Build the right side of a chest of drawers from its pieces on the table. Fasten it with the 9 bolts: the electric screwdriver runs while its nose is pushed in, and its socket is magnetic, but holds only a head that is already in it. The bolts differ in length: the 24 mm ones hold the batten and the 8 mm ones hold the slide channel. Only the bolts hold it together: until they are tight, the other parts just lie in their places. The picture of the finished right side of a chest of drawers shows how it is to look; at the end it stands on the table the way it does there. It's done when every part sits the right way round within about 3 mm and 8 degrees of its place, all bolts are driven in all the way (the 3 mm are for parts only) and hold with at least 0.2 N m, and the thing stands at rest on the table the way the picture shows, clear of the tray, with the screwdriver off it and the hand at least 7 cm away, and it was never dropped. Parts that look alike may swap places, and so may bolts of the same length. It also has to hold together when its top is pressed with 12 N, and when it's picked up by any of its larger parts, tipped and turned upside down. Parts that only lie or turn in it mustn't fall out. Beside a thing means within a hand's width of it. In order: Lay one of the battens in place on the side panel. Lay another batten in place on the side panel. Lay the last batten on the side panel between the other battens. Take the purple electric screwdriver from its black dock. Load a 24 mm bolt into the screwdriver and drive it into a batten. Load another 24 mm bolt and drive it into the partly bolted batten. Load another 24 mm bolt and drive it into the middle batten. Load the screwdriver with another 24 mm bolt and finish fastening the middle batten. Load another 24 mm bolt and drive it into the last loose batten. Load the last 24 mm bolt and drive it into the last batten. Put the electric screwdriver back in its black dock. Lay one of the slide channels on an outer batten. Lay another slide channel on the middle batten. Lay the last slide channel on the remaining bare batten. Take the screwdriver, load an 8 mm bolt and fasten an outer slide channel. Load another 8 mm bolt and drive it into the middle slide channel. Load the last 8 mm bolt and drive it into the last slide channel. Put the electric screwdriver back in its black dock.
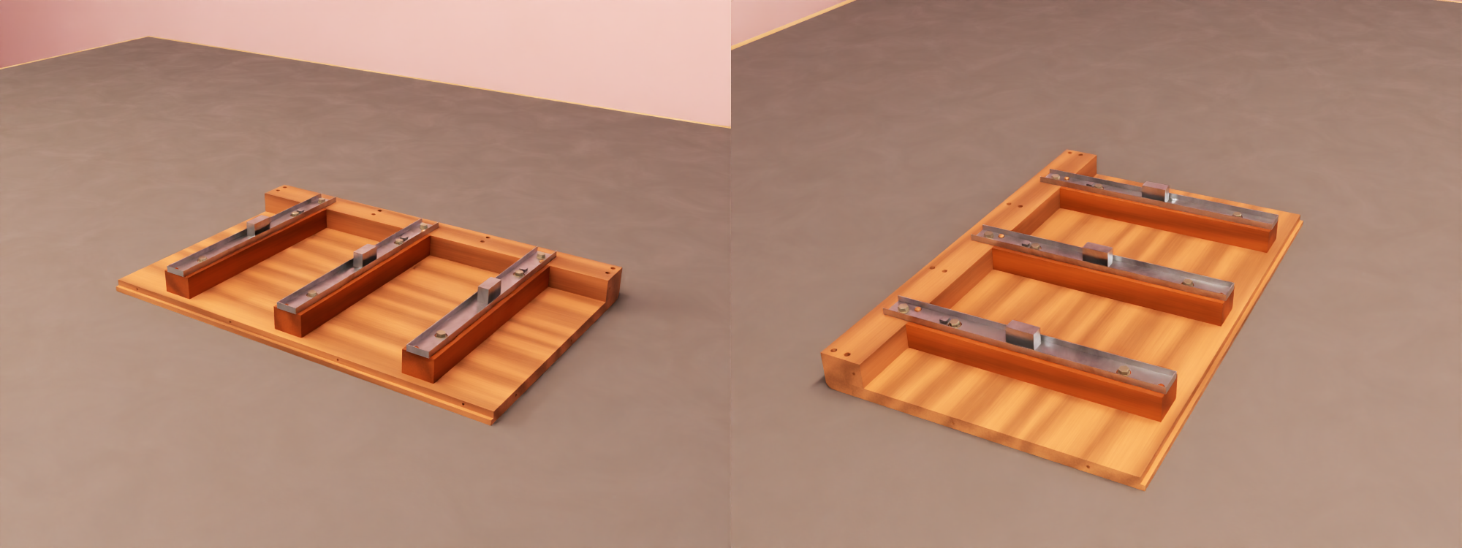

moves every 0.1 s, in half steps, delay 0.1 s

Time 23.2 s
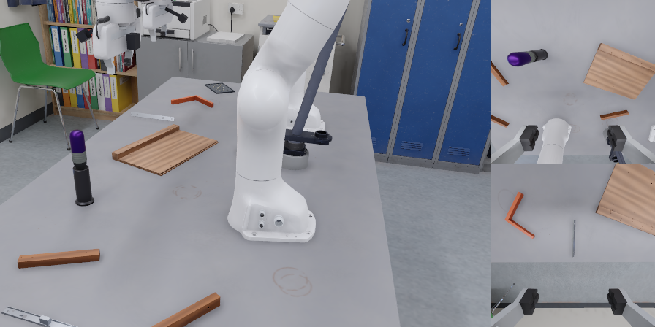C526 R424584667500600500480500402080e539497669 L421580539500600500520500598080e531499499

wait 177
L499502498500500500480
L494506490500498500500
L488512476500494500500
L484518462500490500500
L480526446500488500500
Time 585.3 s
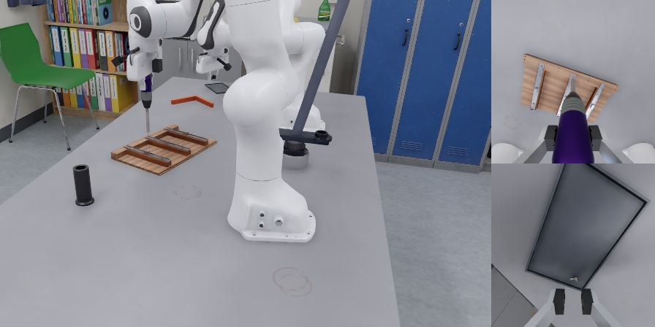C526 R467653788500600500439500421018e517522721 L424611604501600500520500598035e485505518

hold
hold
hold
hold
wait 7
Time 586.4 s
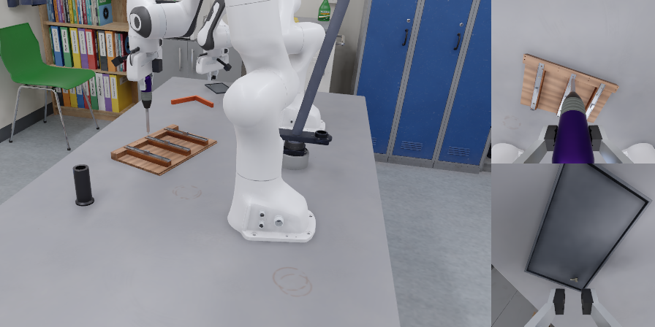C526 R467653788500600500439500421018e516522721 L424611604501600500520500598035e485505518

hold
hold
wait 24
R500502500
R500508500500502500500 L499502502
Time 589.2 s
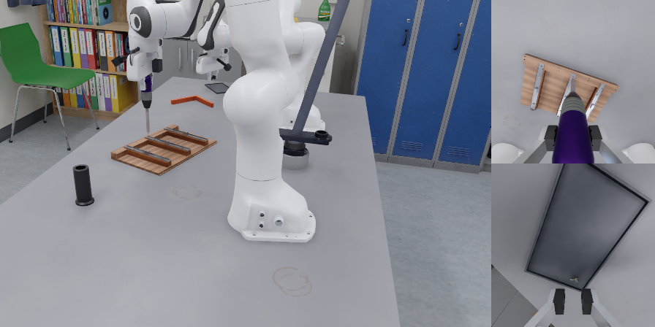C526 R467653788500600500439500421018e516522721 L424611604501600500520500598035e485505518

R500514500500506500500 L499506502
R498518499500508500500 L499508502
R498520499499506502500 L500508500
R499522498499504502500 L500508500
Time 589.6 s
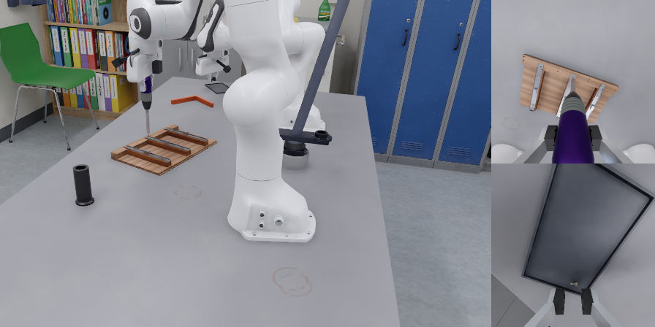C526 R467656788500600500436500423018e515524722 L424613605501600500520500598035e484506518

R500518500500504500500 L502508501
R500514500 L502508499
R500512500 L502508499
R499510502 L501506498
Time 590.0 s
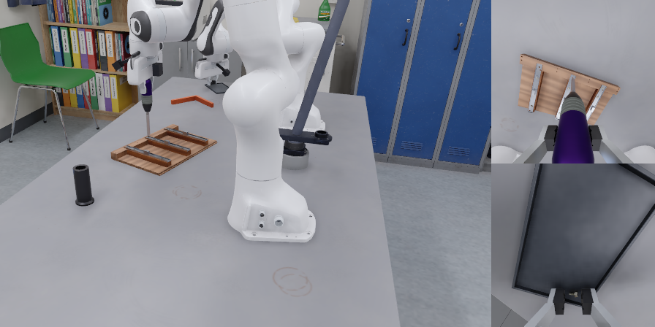C526 R467659788500600500434500425018e514526723 L424614605501600500520500598035e483506519

L501504498
hold
R500500500
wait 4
L500500500
L501496498
L501490498
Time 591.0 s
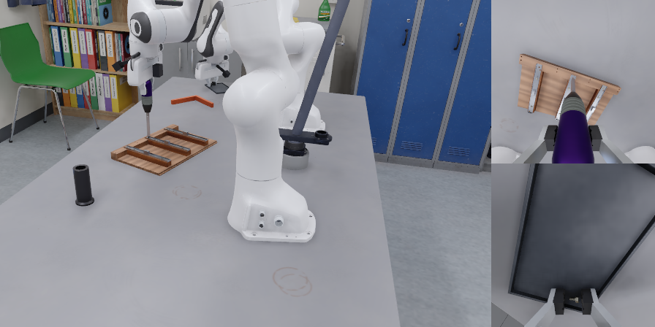C526 R467661788500600500434500424018e514527724 L424615604501600500520500598035e483506519

L500484500
L499484502
L499488502
hold
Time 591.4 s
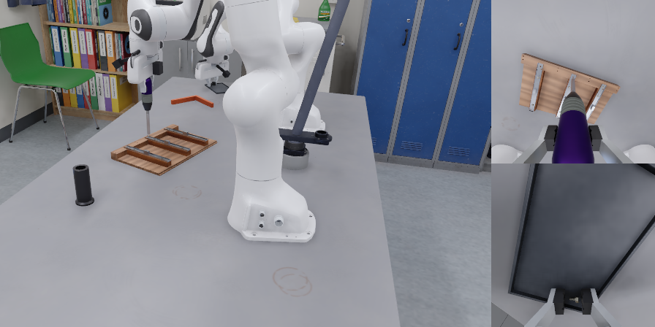C526 R467661788500600500434500424018e514527724 L424613604501600500520500598035e484505518

hold
hold
hold
hold
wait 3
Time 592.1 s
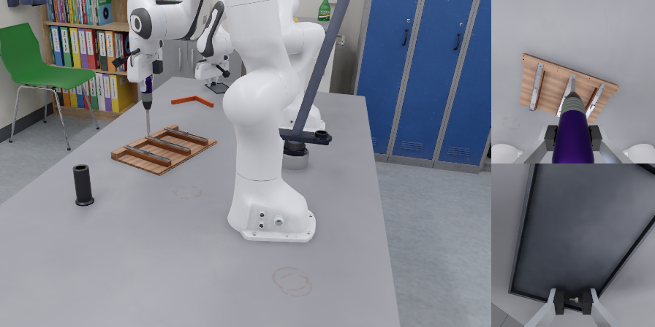C526 R467661788500600500434500424018e514527724 L424612604501600500520500598035e484505518

hold
hold
hold
hold
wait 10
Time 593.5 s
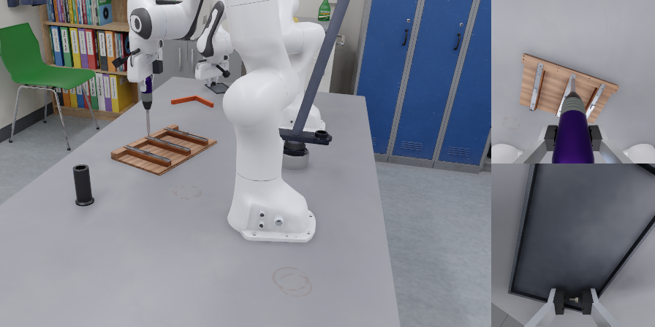C526 R467661788500600500434500424018e514527724 L424612604501600500520500598035e484505518

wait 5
L500500500
L498504501
L496508501
L498508499
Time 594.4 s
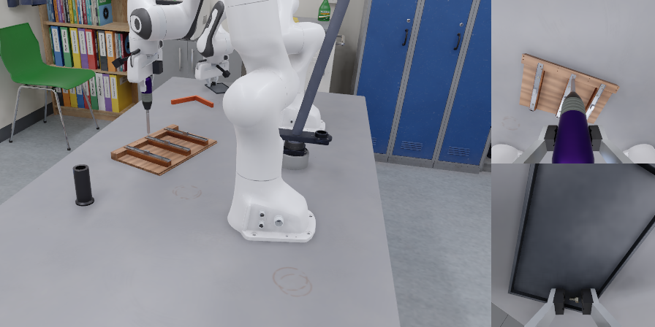C526 R467661788500600500434500424018e514527724 L424613605501600500520500598035e483506518

L500508500
L500508500
L500508500
L499504502
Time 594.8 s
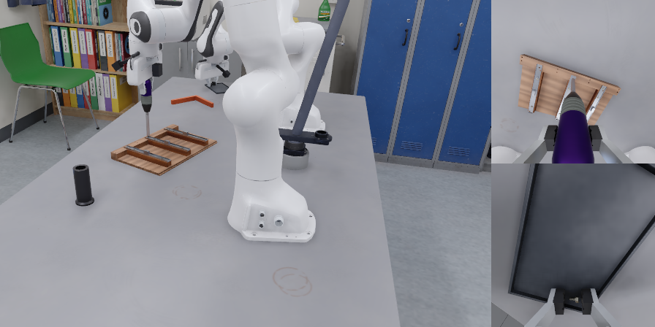C526 R467661788500600500434500424018e514527724 L424615604501600500520500598035e483506519

L499502502
hold
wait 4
L500496500
L501494498
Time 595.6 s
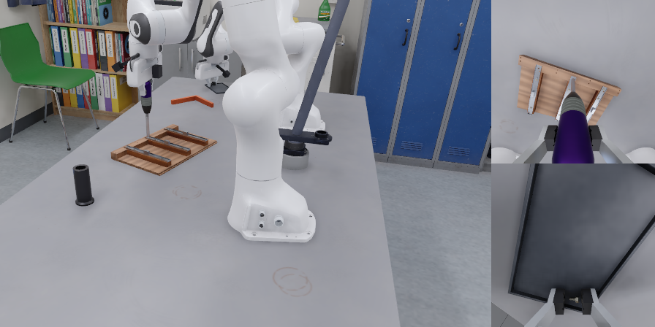C526 R467661788500600500434500424018e514527724 L424616605501600500520500598035e482507519

hold
L499500498
hold
L500502500
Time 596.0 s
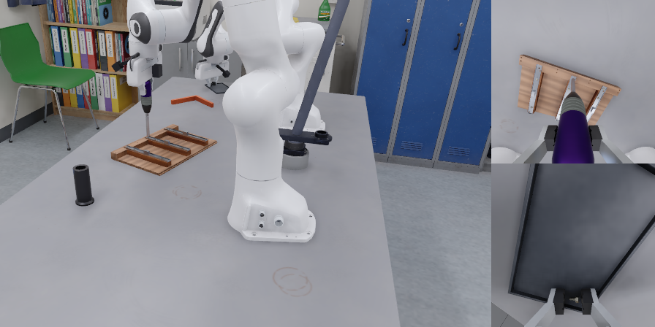C526 R467661788500600500434500424018e514527724 L424616604501600500520500598035e482506519

hold
hold
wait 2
L501502498
L501508498
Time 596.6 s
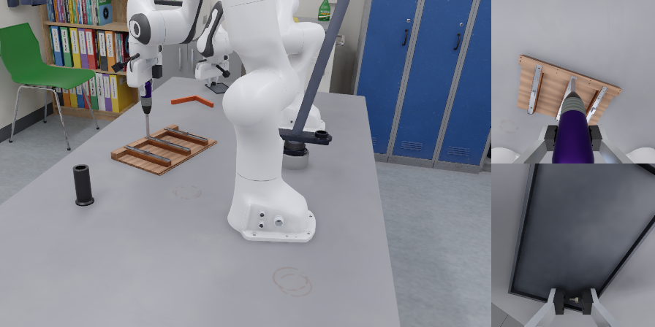C526 R467661788500600500434500424018e514527724 L424616604501600500520500598035e482506519

L501512498
L501512496
hold
L503508497
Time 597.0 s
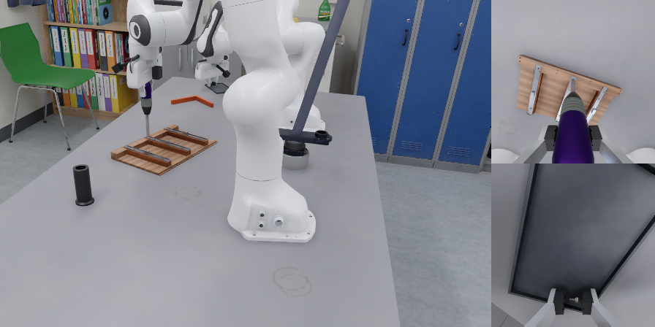C526 R467661788500600500434500424018e514527724 L424617604501600500520499598035e482507519

L503510497
hold
L501512496
hold
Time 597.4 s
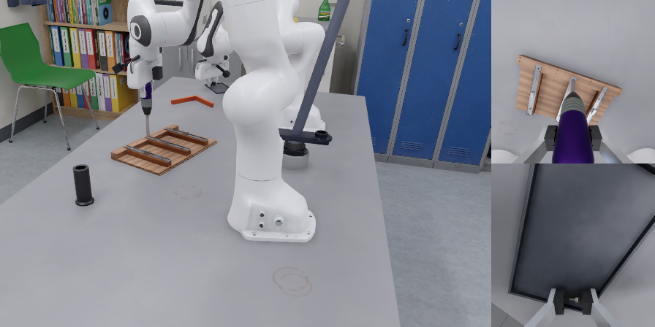C526 R467661788500600500434500424018e514527724 L424617604501600501520499598035e482506519

hold
hold
hold
L503512497
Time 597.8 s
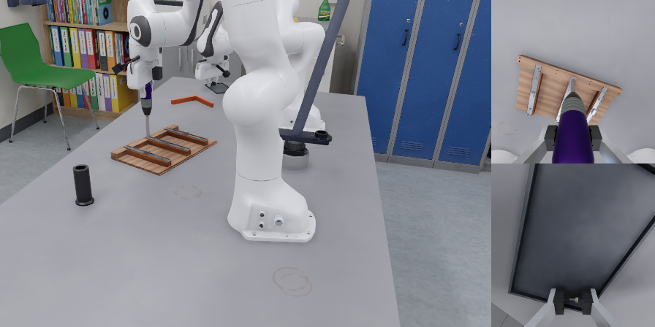C526 R467661788500600500434500424018e514527724 L424617604501600501520499598035e482507519

hold
hold
L501508496496500499500
L501510496
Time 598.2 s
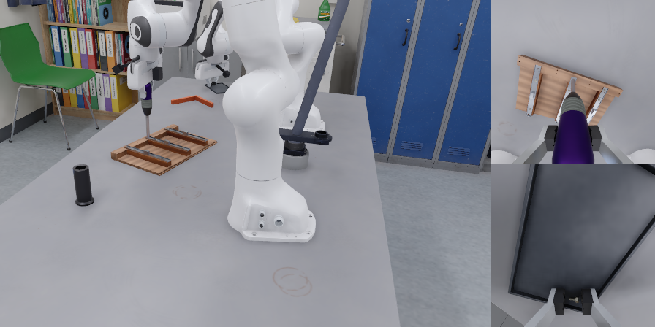C526 R467661788500600500434500424018e514527724 L424617604501600501520499598035e482507519

hold
hold
L503510497
L503512497
